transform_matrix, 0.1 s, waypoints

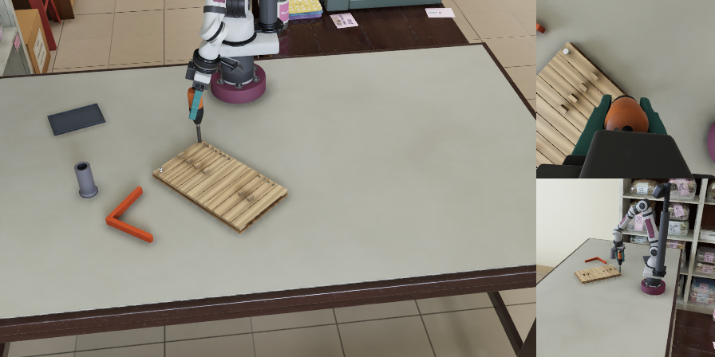R 275 -136 130, -5 -27 -96, -99 17 0, 37. Camera 1654 -99 1130, -73 8 -67, 12 99 -1
matrix: -0.159 -0.986 -0.051 0.275 -0.947 0.167 -0.273 -0.136 0.278 0.005 -0.961 0.130; gripper: 0.037

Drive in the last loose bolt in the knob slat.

matrix: -0.160 -0.986 -0.051 0.275 -0.947 0.168 -0.272 -0.136 0.277 0.005 -0.961 0.128; gripper: 0.027
